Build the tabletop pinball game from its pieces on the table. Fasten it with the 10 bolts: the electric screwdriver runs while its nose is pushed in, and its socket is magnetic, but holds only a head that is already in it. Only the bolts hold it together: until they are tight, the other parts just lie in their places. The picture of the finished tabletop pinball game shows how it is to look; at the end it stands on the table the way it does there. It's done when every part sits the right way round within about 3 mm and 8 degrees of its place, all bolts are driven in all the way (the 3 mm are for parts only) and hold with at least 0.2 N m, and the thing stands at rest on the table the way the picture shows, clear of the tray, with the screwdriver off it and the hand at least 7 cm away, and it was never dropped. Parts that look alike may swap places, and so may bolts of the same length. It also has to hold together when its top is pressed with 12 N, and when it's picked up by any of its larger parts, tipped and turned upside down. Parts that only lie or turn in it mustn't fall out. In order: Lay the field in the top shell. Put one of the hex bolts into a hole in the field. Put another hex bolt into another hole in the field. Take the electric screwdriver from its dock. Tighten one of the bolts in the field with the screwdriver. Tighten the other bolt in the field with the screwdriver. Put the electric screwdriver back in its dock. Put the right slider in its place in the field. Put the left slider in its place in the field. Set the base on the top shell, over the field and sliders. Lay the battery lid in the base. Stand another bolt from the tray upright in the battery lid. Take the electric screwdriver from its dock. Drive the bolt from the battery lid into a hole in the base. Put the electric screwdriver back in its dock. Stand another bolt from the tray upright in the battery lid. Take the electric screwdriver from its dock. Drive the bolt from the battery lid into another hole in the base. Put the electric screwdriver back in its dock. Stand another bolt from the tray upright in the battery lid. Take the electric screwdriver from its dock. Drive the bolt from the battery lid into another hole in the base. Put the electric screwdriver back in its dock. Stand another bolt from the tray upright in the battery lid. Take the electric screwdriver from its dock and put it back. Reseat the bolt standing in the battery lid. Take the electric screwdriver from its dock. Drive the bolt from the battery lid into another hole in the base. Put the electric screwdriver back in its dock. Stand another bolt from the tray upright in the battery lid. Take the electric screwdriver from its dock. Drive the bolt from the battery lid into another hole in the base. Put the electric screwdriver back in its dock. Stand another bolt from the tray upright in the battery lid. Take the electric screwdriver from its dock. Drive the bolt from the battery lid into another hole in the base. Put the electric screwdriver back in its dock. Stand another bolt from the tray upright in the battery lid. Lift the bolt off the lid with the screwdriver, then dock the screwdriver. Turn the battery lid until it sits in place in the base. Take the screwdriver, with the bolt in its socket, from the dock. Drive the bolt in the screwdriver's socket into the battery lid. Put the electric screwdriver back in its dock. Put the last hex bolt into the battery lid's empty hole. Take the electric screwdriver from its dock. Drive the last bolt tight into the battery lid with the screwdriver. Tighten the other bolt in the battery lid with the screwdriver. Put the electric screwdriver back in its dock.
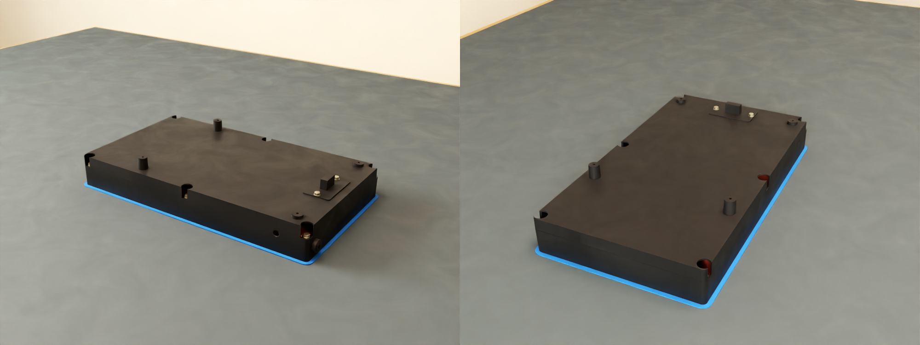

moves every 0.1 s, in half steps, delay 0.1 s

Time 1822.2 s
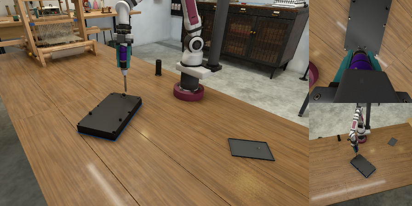C532 R468588468496597478403501524034

R501476577503548499500
R502476589503554499500
R505478595503558499500
R511474598503560499500
R517474599503560499500
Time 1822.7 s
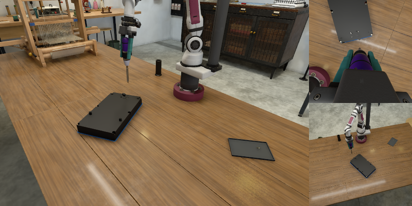C532 R468582489487597482423501564034

R520480600503558499500
R522482601501558498500
R528482598501560498500
R535482594503560499500
R537484593503560499500
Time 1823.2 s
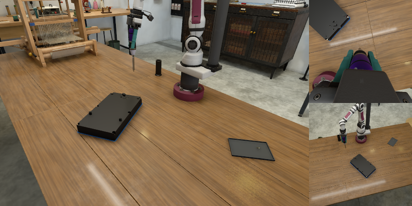C532 R475577516479597491468502595034

R541486591503562499500
R547488587504562497500
R553486586502560496500
R558486588501560498500
R562490586503562499500
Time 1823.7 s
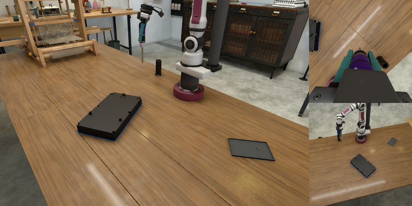C532 R487573540478597503524502597034

R567492584504564497500
R570492583502564496500
R570492579501564498500
R562500568501558498500
R543518547502542496500
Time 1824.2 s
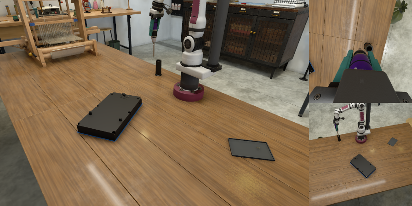C532 R506571562483598515574503567034

R525536526502524496500
R511552510501510498500
R503562504
R502572501
R503576499500500500500
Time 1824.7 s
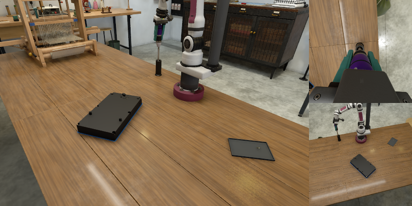C532 R512582569488598518587501550034

R501566498
R499552497
R499538497
R500526496
R499512497
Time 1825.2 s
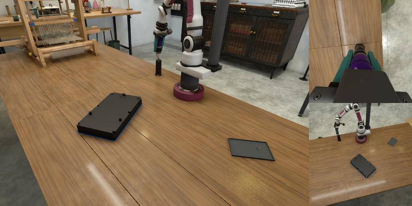C532 R513599569488598519587501549034

hold
hold
hold
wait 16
R501500498
R504506497
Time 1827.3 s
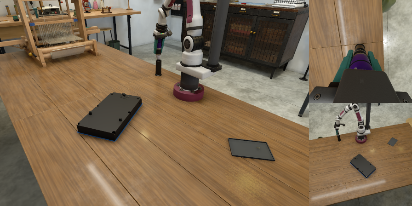C532 R512601569488598518587501549034

R504512497
R503514499
R500512500
R500506500
R500502500
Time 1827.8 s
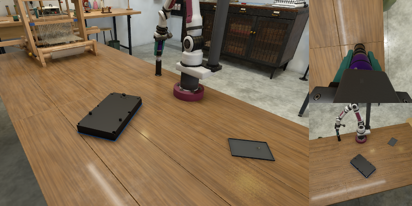C532 R513604568488598518587501549034

hold
R500500500
hold
hold
R500502500500500500518
hold
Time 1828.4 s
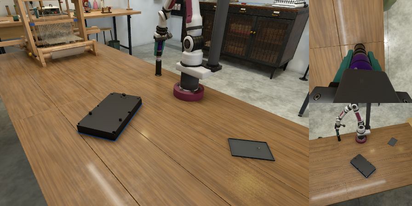C532 R513604568488598518587501549034

hold
hold
hold
hold
hold
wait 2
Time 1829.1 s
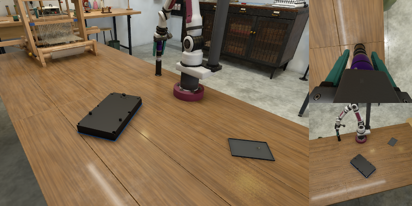C532 R513605568488598518587501549052

hold
hold
hold
hold
hold
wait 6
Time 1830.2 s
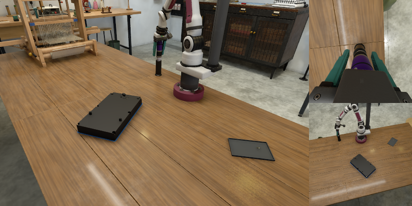C532 R513605568488598518587501549052

hold
hold
hold
hold
hold
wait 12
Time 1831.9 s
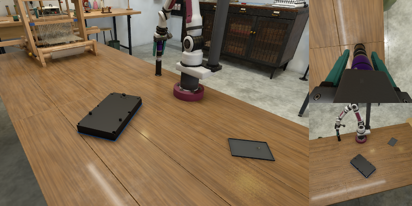C532 R513605568488598518587501549052

hold
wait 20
R503492495
R510478485
R517460471
R525446459
